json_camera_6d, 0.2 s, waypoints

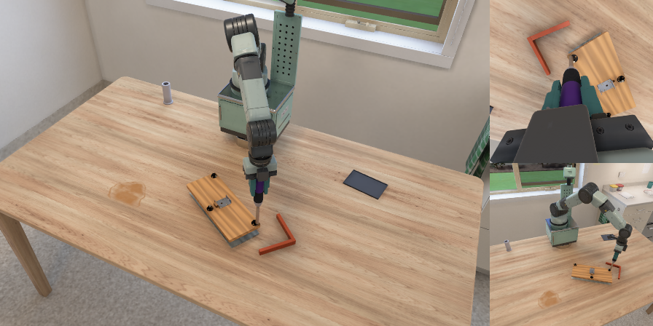R 44 84 1333, -1 76 65, -98 13 -17, 30. Camera 1160, 1 -75 -66
{"arm": {"position": [0.044, 0.084, 1.333], "rotation": [0.214, 0.641, -0.737, -0.977, 0.132, -0.168], "gripper": 0.030}}

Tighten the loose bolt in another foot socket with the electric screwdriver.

{"arm": {"position": [0.044, 0.088, 1.337], "rotation": [0.214, 0.641, -0.737, -0.977, 0.132, -0.168], "gripper": 0.000}}
